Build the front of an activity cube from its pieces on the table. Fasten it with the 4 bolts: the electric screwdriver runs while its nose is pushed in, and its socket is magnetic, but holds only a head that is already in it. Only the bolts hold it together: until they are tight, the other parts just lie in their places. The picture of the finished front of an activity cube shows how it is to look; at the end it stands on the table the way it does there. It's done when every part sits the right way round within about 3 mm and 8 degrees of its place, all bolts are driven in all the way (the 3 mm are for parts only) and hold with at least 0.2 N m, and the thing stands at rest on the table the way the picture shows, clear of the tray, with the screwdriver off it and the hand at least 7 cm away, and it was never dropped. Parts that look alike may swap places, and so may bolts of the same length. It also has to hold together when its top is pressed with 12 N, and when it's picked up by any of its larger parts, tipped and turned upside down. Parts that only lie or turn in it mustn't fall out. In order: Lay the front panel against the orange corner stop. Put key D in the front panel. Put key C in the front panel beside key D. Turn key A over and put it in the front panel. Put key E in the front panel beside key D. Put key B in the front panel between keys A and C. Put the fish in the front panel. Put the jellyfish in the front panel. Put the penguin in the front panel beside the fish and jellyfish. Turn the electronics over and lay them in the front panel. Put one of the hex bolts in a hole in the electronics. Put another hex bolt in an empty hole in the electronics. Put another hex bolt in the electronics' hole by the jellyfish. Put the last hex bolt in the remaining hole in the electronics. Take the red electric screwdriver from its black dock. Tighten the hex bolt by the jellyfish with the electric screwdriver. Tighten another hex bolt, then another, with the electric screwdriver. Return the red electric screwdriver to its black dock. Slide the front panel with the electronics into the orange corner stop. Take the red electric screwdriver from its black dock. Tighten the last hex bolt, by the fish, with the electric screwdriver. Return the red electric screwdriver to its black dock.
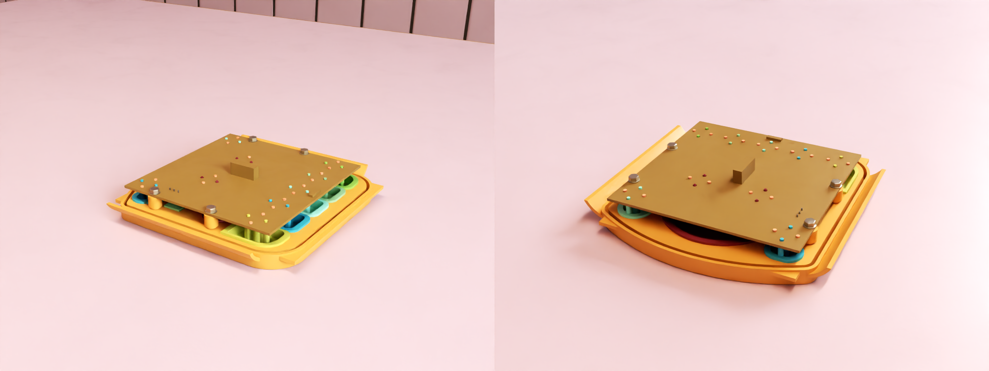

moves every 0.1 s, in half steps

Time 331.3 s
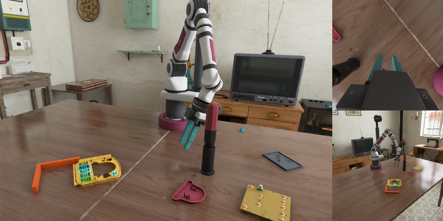C517 R521591437466594501463486592028

R597504558524448500500
R597504556523448498500
R599500557524446496500
R599494557523444493500
R596490555523444493500
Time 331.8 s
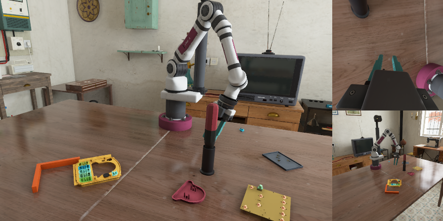C517 R546591451467594502425472559028

R593490556521442492500
R593488556519442491500
R597488558519442491500
R598494561519442493500
R599500563518442491500
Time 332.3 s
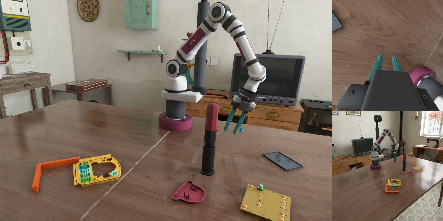C517 R571588465470595501405470508028

R596506564518442491500
R592514567518442491500
R588520572518440491500
R582518575517436488500
R567500579517434483500
